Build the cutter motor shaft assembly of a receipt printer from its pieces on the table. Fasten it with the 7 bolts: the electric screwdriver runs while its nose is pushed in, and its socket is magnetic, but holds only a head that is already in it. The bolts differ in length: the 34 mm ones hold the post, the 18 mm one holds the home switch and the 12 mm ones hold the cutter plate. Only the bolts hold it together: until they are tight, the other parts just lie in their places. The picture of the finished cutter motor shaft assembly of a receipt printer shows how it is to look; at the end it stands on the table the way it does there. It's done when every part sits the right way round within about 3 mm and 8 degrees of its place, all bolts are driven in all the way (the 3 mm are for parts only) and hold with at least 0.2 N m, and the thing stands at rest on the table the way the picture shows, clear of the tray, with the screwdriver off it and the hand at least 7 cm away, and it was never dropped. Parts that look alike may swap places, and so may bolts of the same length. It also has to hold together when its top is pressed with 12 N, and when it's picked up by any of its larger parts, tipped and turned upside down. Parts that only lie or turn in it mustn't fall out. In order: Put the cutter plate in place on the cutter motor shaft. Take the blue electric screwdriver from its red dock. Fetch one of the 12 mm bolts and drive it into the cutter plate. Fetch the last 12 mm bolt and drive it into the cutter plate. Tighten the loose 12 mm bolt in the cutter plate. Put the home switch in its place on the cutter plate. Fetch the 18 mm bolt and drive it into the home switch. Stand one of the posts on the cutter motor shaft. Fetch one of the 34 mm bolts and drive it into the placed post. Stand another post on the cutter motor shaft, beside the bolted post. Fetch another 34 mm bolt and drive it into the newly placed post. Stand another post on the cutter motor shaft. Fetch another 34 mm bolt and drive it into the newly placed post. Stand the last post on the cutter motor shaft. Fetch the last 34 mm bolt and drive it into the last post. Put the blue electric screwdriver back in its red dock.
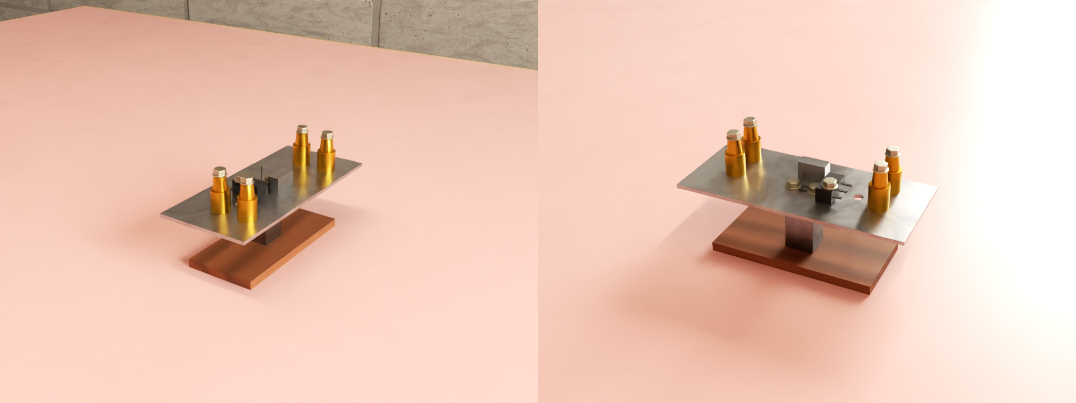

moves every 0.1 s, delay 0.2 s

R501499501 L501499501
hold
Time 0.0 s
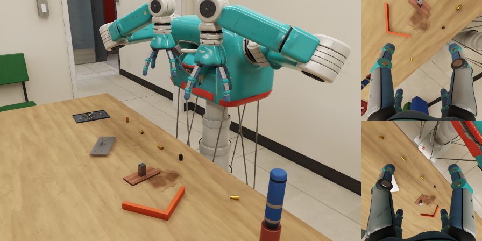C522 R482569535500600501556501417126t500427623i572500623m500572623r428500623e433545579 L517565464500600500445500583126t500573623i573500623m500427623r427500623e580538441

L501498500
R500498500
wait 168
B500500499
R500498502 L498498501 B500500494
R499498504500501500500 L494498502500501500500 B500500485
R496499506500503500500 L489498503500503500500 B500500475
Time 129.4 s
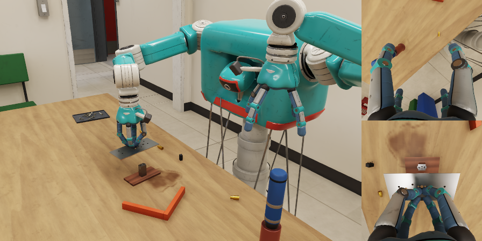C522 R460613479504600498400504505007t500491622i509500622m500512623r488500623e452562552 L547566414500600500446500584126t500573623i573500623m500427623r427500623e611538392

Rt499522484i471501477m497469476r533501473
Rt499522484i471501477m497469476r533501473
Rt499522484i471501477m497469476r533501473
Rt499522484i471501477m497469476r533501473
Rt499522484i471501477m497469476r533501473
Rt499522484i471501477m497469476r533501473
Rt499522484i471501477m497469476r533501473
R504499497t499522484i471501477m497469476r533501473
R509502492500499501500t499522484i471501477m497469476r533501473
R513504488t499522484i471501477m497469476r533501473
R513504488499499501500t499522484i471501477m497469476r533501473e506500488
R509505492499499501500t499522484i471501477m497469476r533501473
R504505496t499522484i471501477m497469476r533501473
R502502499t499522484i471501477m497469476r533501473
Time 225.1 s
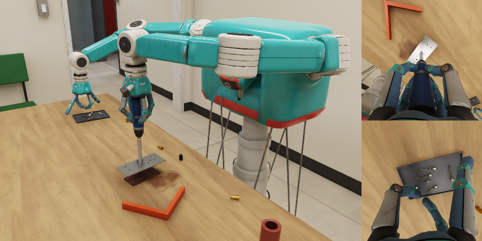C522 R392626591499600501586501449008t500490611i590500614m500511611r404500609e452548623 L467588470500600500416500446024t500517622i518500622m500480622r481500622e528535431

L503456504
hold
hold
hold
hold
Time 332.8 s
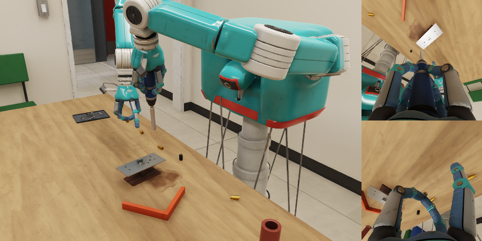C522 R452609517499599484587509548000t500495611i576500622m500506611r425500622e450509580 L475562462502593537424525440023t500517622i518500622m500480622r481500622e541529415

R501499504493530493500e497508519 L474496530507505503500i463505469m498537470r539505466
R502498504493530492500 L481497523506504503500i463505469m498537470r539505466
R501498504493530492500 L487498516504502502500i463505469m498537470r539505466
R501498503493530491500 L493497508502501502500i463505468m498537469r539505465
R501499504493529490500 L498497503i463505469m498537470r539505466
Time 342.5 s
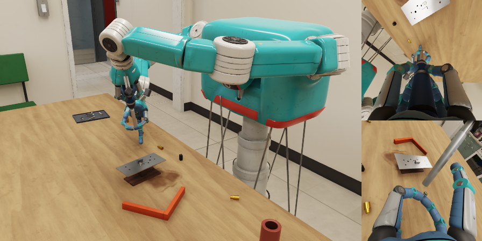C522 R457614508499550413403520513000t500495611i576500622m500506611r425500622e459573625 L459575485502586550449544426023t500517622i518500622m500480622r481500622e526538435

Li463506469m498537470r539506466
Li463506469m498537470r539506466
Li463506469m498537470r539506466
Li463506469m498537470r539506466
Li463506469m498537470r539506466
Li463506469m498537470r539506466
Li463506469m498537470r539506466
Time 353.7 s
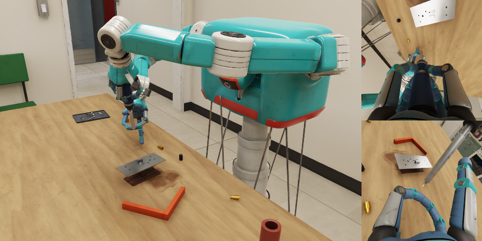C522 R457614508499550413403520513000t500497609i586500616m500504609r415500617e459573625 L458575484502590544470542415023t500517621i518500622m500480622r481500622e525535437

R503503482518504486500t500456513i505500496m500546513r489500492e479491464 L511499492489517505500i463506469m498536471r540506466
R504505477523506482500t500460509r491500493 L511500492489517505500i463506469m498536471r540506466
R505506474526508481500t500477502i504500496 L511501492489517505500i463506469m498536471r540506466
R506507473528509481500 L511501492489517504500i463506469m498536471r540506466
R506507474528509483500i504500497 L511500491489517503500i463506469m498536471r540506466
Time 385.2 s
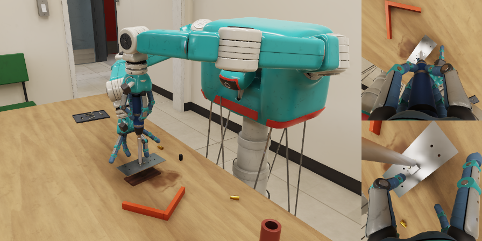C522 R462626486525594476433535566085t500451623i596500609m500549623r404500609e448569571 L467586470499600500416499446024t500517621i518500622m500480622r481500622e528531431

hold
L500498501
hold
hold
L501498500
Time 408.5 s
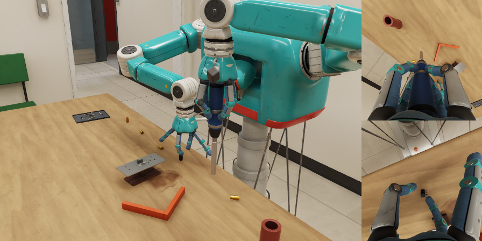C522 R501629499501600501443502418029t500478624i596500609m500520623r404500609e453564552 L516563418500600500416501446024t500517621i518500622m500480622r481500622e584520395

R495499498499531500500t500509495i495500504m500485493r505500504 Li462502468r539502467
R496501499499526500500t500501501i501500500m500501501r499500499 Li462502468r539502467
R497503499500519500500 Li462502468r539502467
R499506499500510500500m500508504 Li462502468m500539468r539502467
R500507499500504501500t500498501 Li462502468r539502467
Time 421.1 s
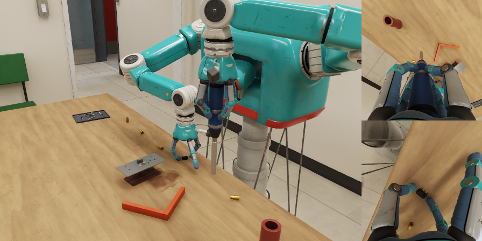C522 R501635499501600501407501464031t500478623i596500608m500522623r404500608e455572554 L516563418500600500416501446024t500517621i518500622m500480622r481500622e584520395

Rt500506500m500494500 Li462503468r539503467
Rt500506500 Li462503468r539503467
Rt500506500m500494500 Li462503468r539503467
Rt500503499m500496499 Li462503468r539503467
Rt500504498i499500501m500493497r501500501 Li462503468r539503467
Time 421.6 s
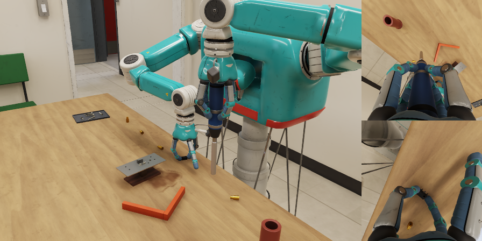C522 R501635499501600500407501464018t500486624i596500608m500518624r404500608e455572554 L516564418500600500416501446024t500517621i518500622m500480622r481500622e584520395

Rt500507496i496500503m500488494r503500503 Li462503468r539503467
Rt500508495i495500504m500486493r505500504 Li462503468r539503467
Rt500509495i495500504m500486493r505500504 Li462503468r539503467
Ri495500504m500487494r505500504 Li462503468r539503467
Ri495500504r505500504 Li462503468r539503467
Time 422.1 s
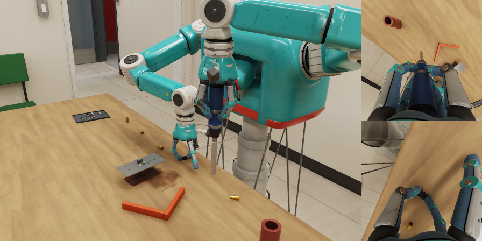C522 R501635499501600500407501464015t500488623i593500611m500516623r407500611e455572554 L516564418500600500416501446024t500517621i518500622m500480622r481500622e584520395

R500496501500499500500i494500504r506500504 L501499501i462503468r539503467
R499488500500497500500i494500504r506500504e497490498 L501507501i462503468r539503467
R496481497500493500500i494500504r506500504 L501516501i462503468r539503467
R490478491500481500500i494500503r506500503 L501526502i462503468r539503467
R484479487500470500500i494500503r506500503 L501535503i462503468r539503467
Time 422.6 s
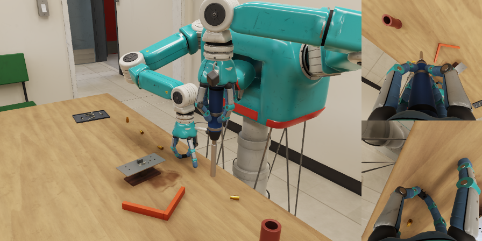C522 R501632499501600501408501461015t500488623i585500616m500516623r415500617e454571553 L516566418500600500416500445024t500517621i518500622m500480622r481500622e584520395

R481482484500465500500i494500503r505500503 L501542502i462503468r539503466e500515496
R481485483500463500500i496500502r505500503 L501544501500500501500i462503468r539503466
R482486483500462500500i496500502 L501539502i462503468r539503467
R481487484500462500500r503500501 L501532503i462503468r539503467
R481487484499463500500r501500500 L501522503i462503468r539503466
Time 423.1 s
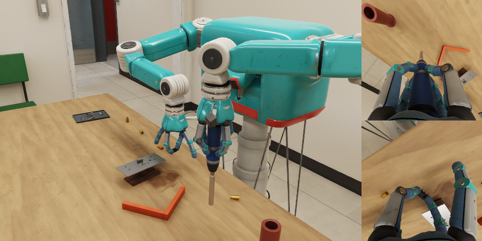C522 R491623491501600501445501416015t500488623i578500621m500516623r422500621e452560551 L516589419500600500416500446024t500517621i518500622m500480622r481500622e584528393

R481487485499462500500r501500500 L501514502i462503468r539503466
R481487485500462501500 L501506501i462503468r539503466
R482488484500463501500 L501502500i462503468r539503466
R482489483500463500500 L500501500i462503468r539503466
R483490485500464500500 L500500501i462503468r539503466
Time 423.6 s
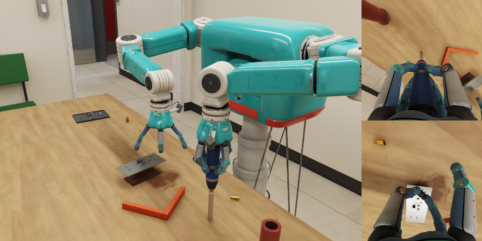C522 R481617482500600501513501401015t500488623i576500621m500516623r425500622e453553548 L516599419500600500416500446024t500517621i518500622m500480622r481500622e583534392

R484493487500468500500 Li462503468r539503466
R488496490500475500500 Li462503468r539503467
R492499493499484501500 Li462503468r539503466
R495502497499491501500 Li462503468r539503466
Li462503468r539503466
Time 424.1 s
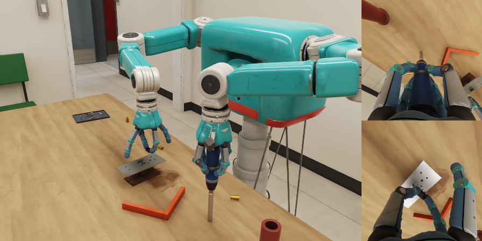C522 R472614474500600501564501423015t500488623i576500621m500516623r425500622e455550544 L516599419500600500416500445024t500517621i518500622m500480622r481500622e582535392

Li462503468r539503466
R501498500500500500500 Li462503468r539503466
Li462503468r539503466
Li462503468r539503466
Rt500508496 Li462503468r539503466
Li462503468r539503466
Li462503468r539503466
Li462503468r539503466
Li462503468r539503466
Li462503468r539503466
Li462503468r539503466
Lt500472479i462503468r539503466
Li462503468r539503466
Li462503468r539503466
Li462503468r539503466
Li462503468r539503466
Li462503468r539503466
Li462503468r539503466
Li462503468r539503466
Li462503468r539503466
Li462503468r539503466
Li462503468r539503466
Li462503468r539503466
Li462503468r539503466
Li462503468r539503466
Li462503468r539503466
Li462503468r539503466
Rm500487494 Li462503468r539503466
Li462503468r539503466
Li462503468r539503466
Li462503468r539503466
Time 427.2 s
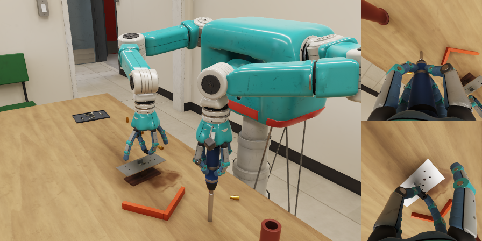C522 R472615473500600501568501427015t500488623i576500621m500516623r425500622e455551544 L516599419500600500416500446023t500517621i518500622m500480622r481500622e582535392

Li462503467r539503466
R500505502500498500500 Li462503467r539503466
R499512503500497499500 Li462503468r539503466
R499515503500498499500 Li462503468r539503466
R501512501e500504500 Li462503468r539503466
R502507501 Li462503467r539503466
R501502500 Li462503467r539503466
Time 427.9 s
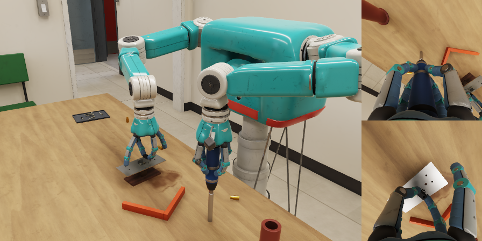C522 R471621474501600501570500429015t500488623i576500621m500516623r425500622e455554544 L516599419500600500416500446023t500517621i518500622m500480622r481500622e582535392

R500500500 Li462503468r539503466
R501500501 Li462503468r539503466
R500500501 Li462503467r539503466
Li462503467r539503466
R500499500 Li462503467r539503466
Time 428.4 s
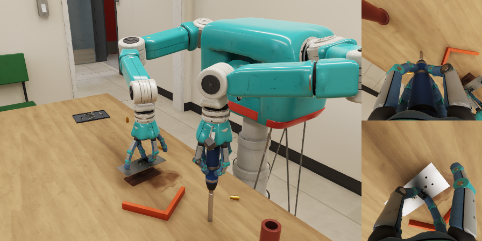C522 R471623474501600501570500429015t500488623i576500621m500516623r425500622e455554544 L516599419500600500416500446023t500517621i518500622m500480622r481500622e582535392

R501499500 Li462503468r539503466
R501500500 Li462503468r539503466
R500500501t500507497m500489495 Li462503467r539503466
Rt500503499m500495498 Li462503467r539503466
Rt500499500m500501500 Li462503467r539503466
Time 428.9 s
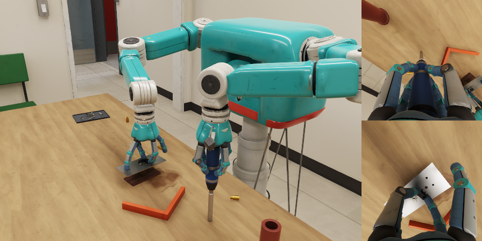C522 R471624474501600501570500429015t500488623i576500621m500516623r425500622e455555544 L516599419500600500416500446023t500517621i518500622m500480622r481500622e582535392

Rt500498500m500502500 Li462503467r539503466
Rt500496500m500503500 Li462503467r539503466
Rt500495500m500504500 Li462503467r539503466
Rt500491500i508500496m500506500r491500496 Li462503467r539503466
Rt500491500i512500494m500507500r486500492 Li462503467r539503466
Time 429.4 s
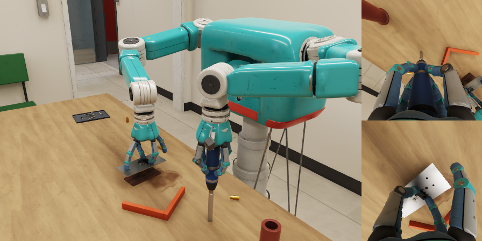C522 R471624474501600501570500429020t500485623i576500621m500519623r425500622e455555544 L516599419500600500416500446023t500517621i518500622m500480622r481500622e582535392

Rt500492500i515500491m500505500r486500492 Li462503467m501538469r539503466
Rt500494500i513500492m500502500r490500493 Li462503467r539503466
Rt500497500i510500492m500498500r490500492 Li462503467r539503466
Rt500503499i506500495m500495498r494500495 Li462503467r539503466
Rt500508498i499500500m500490497r499500499 Li462503467r539503466
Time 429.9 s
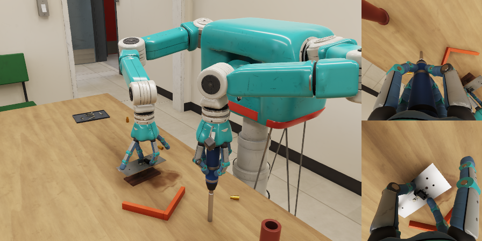C522 R471624474501600501570500429036t500475623i591500613m500525623r410500614e455555544 L516599419500600500416500446024t500517621i518500622m500480622r481500622e582535392

Rt500510497i495500504m500489495r505500504 Li462503467r539503466
Li462503467r539503466
Rt500497502i502500499m500505502r497500497 Li462503467r539503466
Rt500494503i505500496m500509504 Li462503467r539503466
Rt500494503m500510505r494500495 Li462503467r539503466
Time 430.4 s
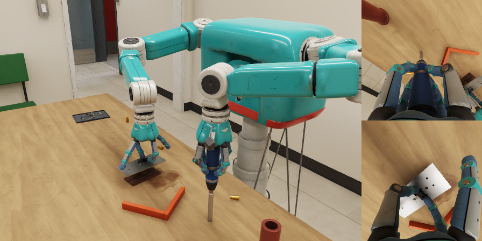C522 R471624474501600501570500429018t500483620i590500613m500514619r410500613e455555544 L516599419500600500416500446024t500517621i518500622m500480622r481500622e582535392

Rt500498501i503500497m500504502 Li462503467r539503466
Li462503467r539503466
Rt500499500m500499500 Li462503467r539503466
Li462503467r539503466
Li462503467r539503466
Rm500499499 Li462503467r539503466
Li462503467r539503466
Rt500501500 Li462503467r539503466
Li462503467r539503466
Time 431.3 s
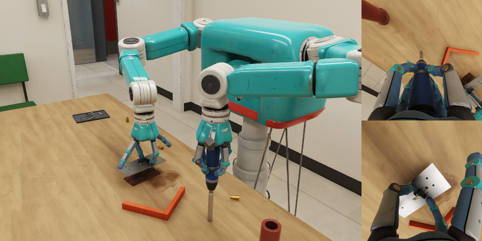C522 R471624474501600501570500429030t500478623i596500608m500521623r403500608e455555544 L516599419500600500416500446024t500517621i518500622m500480622r481500622e582535392

Li462503467r539503466
Li462503467r539503466
Rm500501501 Li462503467r539503466
Li462503467r539503466
Rt500499500 Li462503467r539503466
Li462503467r539503466
Li462503467r539503466
Li462503467r539503466
Li462503467r539503466
Li462503467r539503466
Li462503467r539503466
Li462503467r539503466
Li462503467r539503466
Li462503467r539503466
Li462503467r539503466
Rt500501500 Li462503467r539503466
Rm500501499 Li462503467r539503466
Li462503467r539503466
Li462503467r539503466
Rm500500501 Li462503467r539503466
Rt500499501 Li462503467r539503466
Li462503467r539503466
Li462503467r539503466
Rt500499500 Li462503467r539503466
Li462503467r539503466
Li462503467r539503466
Li462503467r539503466
Rm500500499 Li462503467r539503466
Li462503467r539503466
Li462503467r539503466
Li462503467r539503466
Li462503467r539503466
Li462504467r539503466
Li462504467r539503466
Li462504467r539503466
Rt500499500 Li462504467r539503466
Li462504467r539503466
Li462504467r539503466
Li462504467r539503466
Li462504467r539503466
Li462504468m501538470r539503466
Li462504468m501538470r539503466
Li462504467r539503466
Li462504467r539503466
Li462504467r539503466
Li462504467r539503466
Rt500500501 Li462504467r539503466
Li462504467r539503466
Li462504467r539503466
Li462504467r539503466
Li462504467r539503466
Li462504468m501538470r539503466
Rt500499500 Li462504468m501538470r539503466
Li462504467r539503466
Li462504467r539503466
Li462504467r539503466
Li462504468m501538470r539503466
Li462504468m501538470r539503466
Li462504468m501538470r539503466
Rt500500499 Li462504467r539503466
Li462504467r539503466
Li462504468m501538470r539504466
Li462504468m501538470r539504466
Rt500500501 Li462504468m501538470r539504466
Li462504467r539504466
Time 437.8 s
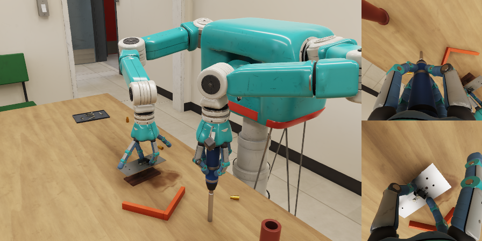C522 R471624474501600501570500429031t500478623i596500608m500522623r403500608e455555544 L516599419500600500416500446024t500517621i518500622m500480622r481500622e582535392

Li462504467r539504466
Li462504468m501538470r539504466
Li462504468m501538470r539504466
Li462504468m501538470r539504466
Li462504467r539504466
Li462504468m501538470r539504466
Li462504468m501538470r539504466
Li462504468m501538470r539504466
Li462504468m501538470r539504466
Li462504468m501538470r539504466
Li462504468m501538470r539504466
Rt500499500 Li462504468m501538470r539504466
Li462504468m501538470r539504466
Li462504468m501538470r539504466
Li462504468m501538470r539504466
Li462504468m501538470r539504466
Li462504468m501538470r539504466
Li462504468m501538470r539504466
Li462504468m501538470r539504466
Li462504468m501538470r539504466
Li462504468m501538470r539504466
Li462504468m501538470r539504466
Li462504468m501538470r539504466
Li462504468m501538470r539504466
Li462504467m501538470r539504466
Li462504467m501538470r539504466
Li462504468m501538470r539504466
Li462504468m501538470r539504466
Li462504468m501538470r539504466
Li462504467m501538470r539504466
Li462504467m501538470r539504466
Li462504467m501538470r539504466
Li462504468m501538470r539504466
Li462504468m501538470r539504466
Li462504467m501538470r539504466
Li462504467m501538470r539504466
Li462504467m501538470r539504466
Li462504468m501538470r539504466
Li462504468m501538470r539504466
Li462504467m501538470r539504466
Rt500500501 Li462504467m501538470r539504466
Rt500500501 Li462504467m501538470r539504466
Rt500500501 Li462504467m501538470r539504466
Rt500500499 Li462504468m501538470r539504466
Rt500500499 Li462504467m501538470r539504466
Li462504467m501538470r539504466
Li462504467m501538470r539504466
Li462504467m501538470r539504466
Li462504467m501538470r539504466
Li462504467m501538470r539504466
Rt500500501 Li462504467m501538470r539504466
Li462504467m501538470r539504466
Li462504467m501538470r539504466
Rt500499500 Li462504467m501538470r539504466
Li462504467m501538470r539504466
Li462504468m501538470r539504466
Li462504468m501538470r539504466
Li462504467m501538470r539504466
Li462504467m501538470r539504466
Li462504467m501538470r539504466
Rt500498500m500501500 L501497500i462504467m501538470r539504466
R501496501499500501500 L502490499i462504468m501538470r539504466e502493500
R501494501498499502500e498497503 L504480496i462504467m501538470r539504466
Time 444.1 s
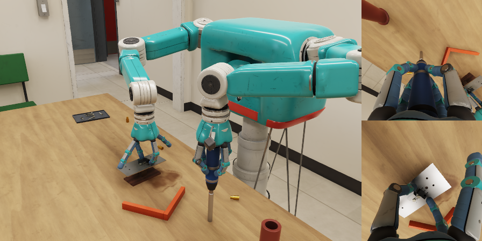C522 R471624474501600501570500429031t500478623i596500608m500522623r403500608e455555544 L516599419500600500416500446024t500517621i518500622m500480622r481500622e582535392

R502495501496499504500 L510470487i462504467m501538470r539504466e517484500
R502498502495500505500t500501500 L518467478i462504467m501538470r539504466
R502494501492500507500t500501500 L521463470i462504467m501538470r539504466
R504497502491499508500 L525466467i462504467m501538470r539504466
R503498502492499508500 L527468465i462504467m501538470r539504466
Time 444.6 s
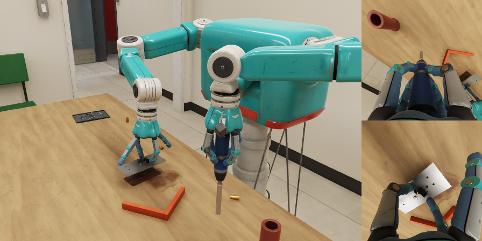C522 R471622474494600494571500429033t500476623i596500608m500523623r403500608e454554546 L521587412500600500416500446023t500517621i518500622m500480622r481500622e589529392

R502498502492499508500 L527467463i462504467m501538470r539504466
R502498501493499507500 L526468465i462504467m501538470r539504466
R501498501495500506500 L525469468i462504467m501538470r539504466
R501498501496500504500 L523473472i462504467m501538470r539504466
R501498501497500502500 L519478476i462504467m501538470r539504466
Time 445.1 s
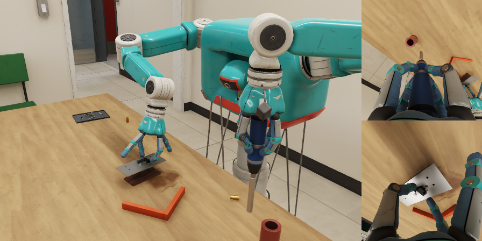C522 R472622475480596480572500431033t500477623i596500608m500523623r403500608e451553549 L535570392499600500416500446023t500517621i518500622m500480622r481500622e606523394

L513487483i462504467m501538470r539504466
L508494489i462504467m501538470r539504466
L505497495i462504467m501538470r539504466
Li462504467m501538470r539504466
Li462504467m501538470r539504466
